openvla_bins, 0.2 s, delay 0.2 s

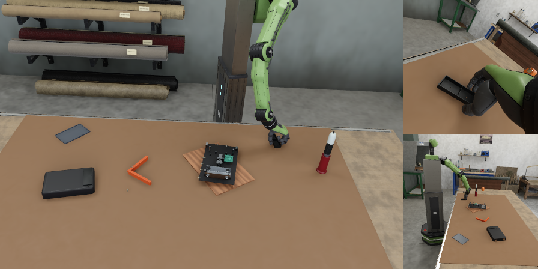R 385 38 1930, -5 77 63, 98 -8 18, 43, tips 15 18 125, 24 76 125, 6 76 125, -10 40 66. Base. Camera 1953, 4 -80 -60

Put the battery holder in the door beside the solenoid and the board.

128 128 128 128 128 128 83 128 130 128 128 126 128 128 126 128 128 128 128 128 128 128
